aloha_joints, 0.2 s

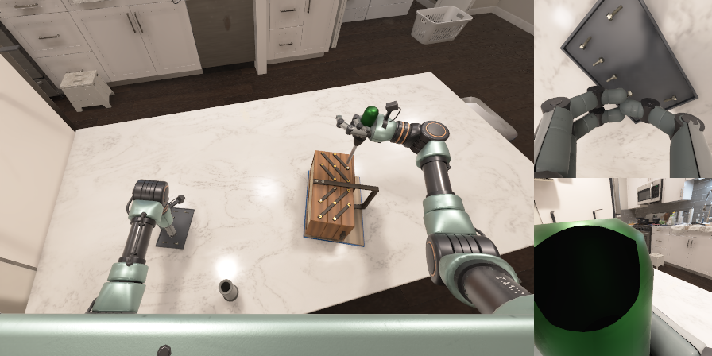R joints 28 22 65 108 -80 6, 627 -200 333, 33 94 -1, 94 -33 -2, 0, tips 0 6 137, 12 -31 60, -12 -31 61. L joints 2 10 92 -1 -94 43, 429 343 30, 0 19 -98, -73 -67 -13, 0, tips 0 5 128, 12 -5 130, -12 -5 130. Torso joints 796. Base. Head 0 56. Camera 125 -1 785, 56 0 -83, 0 -100 0
[0.032, 0.182, 1.601, -0.010, -1.633, 0.746, 0.00, 0.000, 0.005, 0.128, 0.012, -0.005, 0.130, -0.012, -0.005, 0.130, 0.495, 0.390, 1.133, 1.885, -1.401, 0.110, 0.00, 0.000, 0.006, 0.137, 0.012, -0.031, 0.060, -0.012, -0.031, 0.061, 0.796, 0.000, 0.000, 0.000, 0.001, 0.977]

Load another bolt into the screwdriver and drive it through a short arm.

[0.078, 0.171, 1.597, 0.102, -1.692, 0.743, 0.00, 0.000, 0.004, 0.127, 0.012, -0.004, 0.130, -0.012, -0.004, 0.129, 0.452, 0.359, 1.273, 1.874, -1.359, 0.183, 0.00, 0.000, 0.016, 0.131, 0.010, 0.011, 0.021, -0.010, 0.011, 0.020, 0.796, 0.000, 0.000, 0.000, 0.001, 0.979]
